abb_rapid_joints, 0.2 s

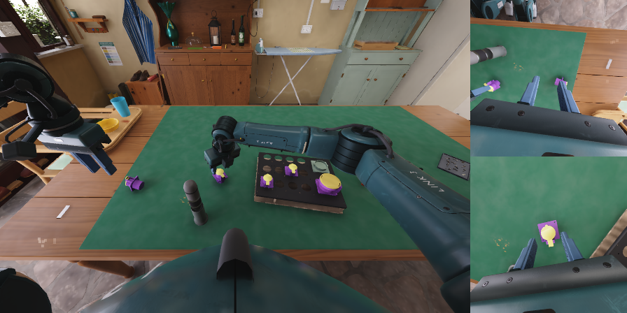R joints 79 8 -91 80 -110 74 41, 509 55 89, 22 14 -97, 55 -84 0, 48. L joints 130 73 -120 119 -77 92 34, 370 330 243, 0 0 -100, 16 99 0, 37. Torso joints 362. Base. Head 0 44. Camera 111 0 533, 72 0 -70, 0 -100 0
T_ROB_R: MoveAbsJ [78.8,8.1,-90.8,79.9,-110.3,73.9,40.8], vmax, fine, tool0;
T_ROB_R: g_MoveTo 48.3;
T_ROB_L: MoveAbsJ [129.7,73.3,-120.3,119.0,-76.6,91.8,33.7], vmax, fine, tool0;
T_ROB_L: g_MoveTo 37.0;
Set_torso [361.6];
Set_base [0.0,0.0,0.0];
Set_head [0.0,44.1];

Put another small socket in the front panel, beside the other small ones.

T_ROB_R: MoveAbsJ [77.1,6.7,-91.8,76.9,-111.4,71.9,39.8], vmax, fine, tool0;
T_ROB_L: MoveAbsJ [129.7,73.3,-120.3,119.0,-76.5,91.8,33.6], vmax, fine, tool0;
